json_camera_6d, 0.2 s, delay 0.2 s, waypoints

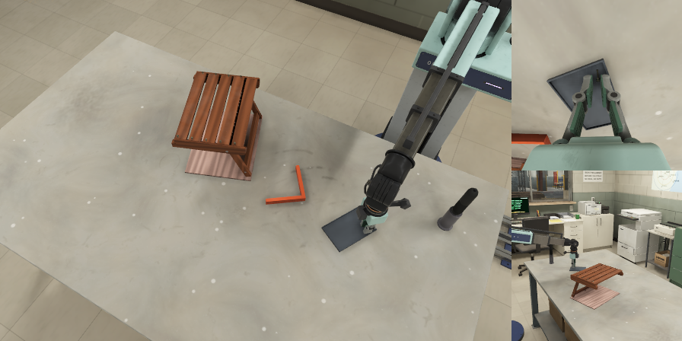R 349 176 1272, 3 55 84, 20 82 -54, 12. Base. Camera 1177, 0 -55 -83
{"arm": {"position": [0.349, 0.176, 1.272], "rotation": [0.980, -0.182, 0.081, 0.197, 0.817, -0.543], "gripper": 0.012}, "base": [0.000, 0.000, 0.000]}

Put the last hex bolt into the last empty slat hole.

{"arm": {"position": [0.348, 0.175, 1.272], "rotation": [0.986, -0.154, 0.062, 0.162, 0.822, -0.546], "gripper": 0.012}, "base": [0.000, 0.000, 0.000]}
